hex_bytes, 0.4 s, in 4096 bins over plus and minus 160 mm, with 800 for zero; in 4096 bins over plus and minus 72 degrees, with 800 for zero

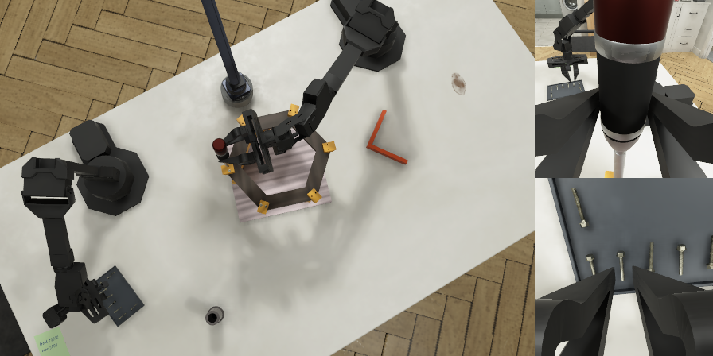R -478 1383 -77, 0 100 1, 59 1 -81, 12. L -101 1067 258, -92 28 -27, -28 0 96, 30. Camera 1414, 0 98 19, 100 0 0

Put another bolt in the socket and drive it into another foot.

7E57E9876800800800D007D681A7F37FE8028039DD
